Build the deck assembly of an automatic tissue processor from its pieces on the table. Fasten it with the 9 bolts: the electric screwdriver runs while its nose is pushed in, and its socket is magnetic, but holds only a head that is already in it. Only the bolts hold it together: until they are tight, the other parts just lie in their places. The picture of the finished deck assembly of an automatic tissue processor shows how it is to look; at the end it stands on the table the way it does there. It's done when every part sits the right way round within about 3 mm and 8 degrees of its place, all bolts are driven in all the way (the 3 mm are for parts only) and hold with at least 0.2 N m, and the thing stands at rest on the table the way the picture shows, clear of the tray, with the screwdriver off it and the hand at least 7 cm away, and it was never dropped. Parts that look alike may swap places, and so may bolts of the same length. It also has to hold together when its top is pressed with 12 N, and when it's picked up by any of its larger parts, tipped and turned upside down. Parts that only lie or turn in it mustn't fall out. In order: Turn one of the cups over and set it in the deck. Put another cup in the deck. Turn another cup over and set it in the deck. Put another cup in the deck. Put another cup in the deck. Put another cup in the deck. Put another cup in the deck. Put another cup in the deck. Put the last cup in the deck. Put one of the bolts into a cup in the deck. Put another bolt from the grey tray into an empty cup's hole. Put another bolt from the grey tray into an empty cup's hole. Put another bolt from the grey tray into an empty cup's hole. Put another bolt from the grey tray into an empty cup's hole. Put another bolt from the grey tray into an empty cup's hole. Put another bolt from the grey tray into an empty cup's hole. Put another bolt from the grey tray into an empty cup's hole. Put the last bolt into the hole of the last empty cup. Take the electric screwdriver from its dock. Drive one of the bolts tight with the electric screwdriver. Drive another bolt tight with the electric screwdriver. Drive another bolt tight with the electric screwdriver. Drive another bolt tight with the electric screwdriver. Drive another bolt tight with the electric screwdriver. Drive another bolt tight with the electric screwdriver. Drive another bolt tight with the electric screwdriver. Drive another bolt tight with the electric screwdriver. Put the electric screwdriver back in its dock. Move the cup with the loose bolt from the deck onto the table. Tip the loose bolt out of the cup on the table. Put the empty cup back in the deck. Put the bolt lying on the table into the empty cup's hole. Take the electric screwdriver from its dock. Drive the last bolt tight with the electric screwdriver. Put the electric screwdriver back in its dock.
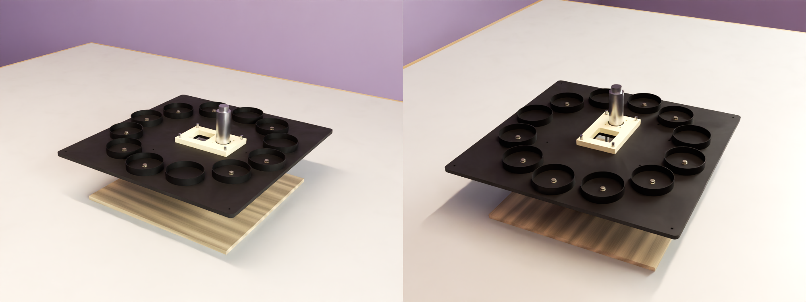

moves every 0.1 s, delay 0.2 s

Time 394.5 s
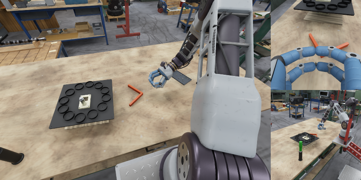C548 R522627376425556465457500590000t518493630i518506630m482508631r482492631e560517347 E484548

R445488490509499483500
R445494490509498483500
R447500490509498483500
R447502490510498482500
R446502491510499482500
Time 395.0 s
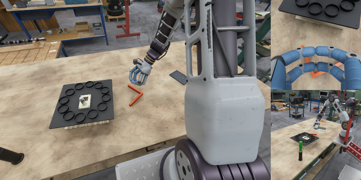C548 R494621372448581473454500589000t518493630i518506630m482508631r482492631e535496332 E484548

R445504491510499483500
R445506490510498483500
R446507489510498483500
R447508489510499484500
R456508491509499486500
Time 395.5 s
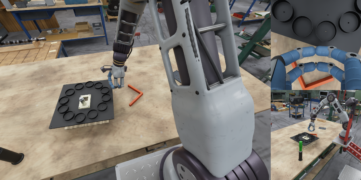C548 R466624367478597488451500587000t518493630i518506630m482508631r482492631e511491321 E484548

R467507494507499490500
R482504497504500494500
R493502499
hold
hold
